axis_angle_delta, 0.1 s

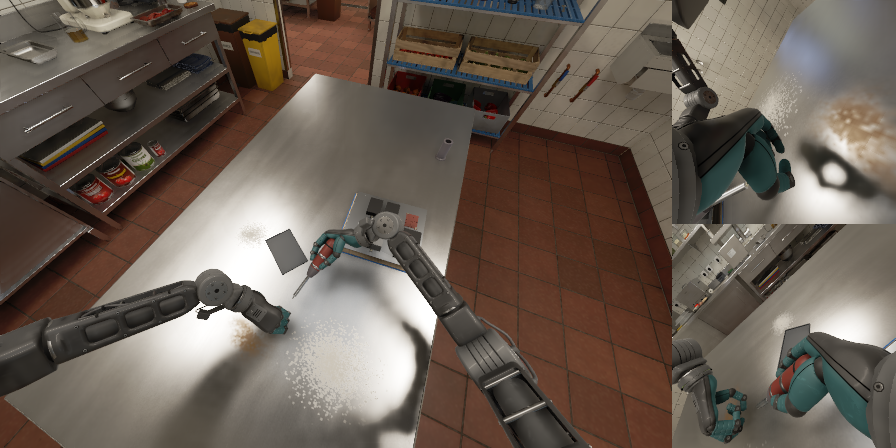R 476 51 870, -68 61 -41, 74 58 -36, 26, tips 15 23 124, 24 62 125, 8 66 126, -10 43 56. L 341 162 781, 24 -24 -94, 66 75 -2, 4, tips 18 -33 107, 18 -61 108, 6 -43 74, -10 -40 66. Base. Head 0 58. Camera 228 0 1475, 52 0 -85, 0 -100 0

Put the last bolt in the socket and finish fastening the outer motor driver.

right position: 3.8 -3.0 2.2; rotation: -0.75 -0.64 -0.17 8.6; gripper: 1.1; thumb: 0.3 3.0 -1.0; index: -0.2 -1.1 -0.4; middle: -0.2 -1.8 -0.8; ring: 0.0 -0.1 0.0
left position: 0.8 0.5 3.6; rotation: -0.14 0.14 0.98 3.6; gripper: 0.4; thumb: 0.0 0.1 0.0; index: 0.0 0.0 0.0; middle: 0.0 0.1 -0.1; ring: 0.0 0.0 0.0
